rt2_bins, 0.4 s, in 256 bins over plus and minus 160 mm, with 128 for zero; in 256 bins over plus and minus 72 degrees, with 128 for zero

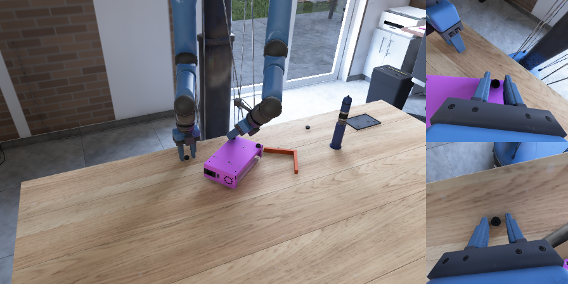R 362 -315 775, 0 0 -100, -1 100 0, 38. L 383 -130 847, -57 -35 -74, -52 86 0, 30. Base. Camera 1356 -606 1547, -77 31 -56, 37 93 0

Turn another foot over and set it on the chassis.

0 128 128 128 128 128 128 255 128 128 128 128 128 128 173 128 128 128
